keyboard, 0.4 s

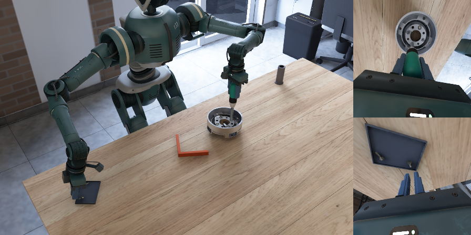R -404 1091 944, -20 97 -10, 43 0 -90, 12. L 238 940 1383, 1 100 0, -58 0 82, 34. Base. Camera 1130, -1 61 79, 100 2 0

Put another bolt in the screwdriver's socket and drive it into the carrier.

R> d6 f4 w2 L> x19
